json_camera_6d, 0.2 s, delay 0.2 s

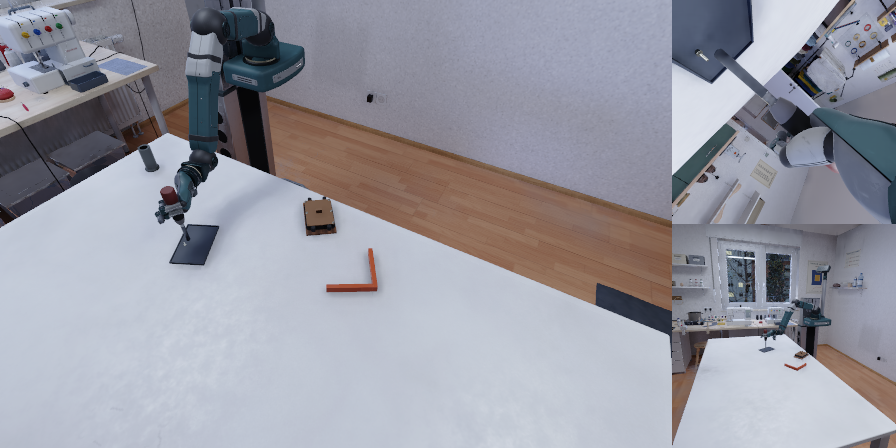R -467 -24 894, -75 46 -48, 66 50 -56, 0, tips 35 65 102, 20 40 64, 5 40 64. Base. Camera 780, 2 -70 -71
{"arm": {"position": [-0.467, -0.024, 0.894], "rotation": [0.018, 0.734, 0.679, 0.662, 0.500, -0.558], "gripper": 0.000, "thumb": [0.035, 0.065, 0.102], "index": [0.020, 0.040, 0.064], "middle": [0.005, 0.040, 0.064]}, "base": [0.000, 0.000, 0.000]}

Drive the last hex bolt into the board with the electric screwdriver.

{"arm": {"position": [-0.490, -0.017, 0.895], "rotation": [0.024, 0.732, 0.680, 0.640, 0.512, -0.573], "gripper": 0.000, "thumb": [0.034, 0.066, 0.102], "index": [0.022, 0.049, 0.059], "middle": [0.005, 0.046, 0.059]}, "base": [0.000, 0.000, 0.000]}
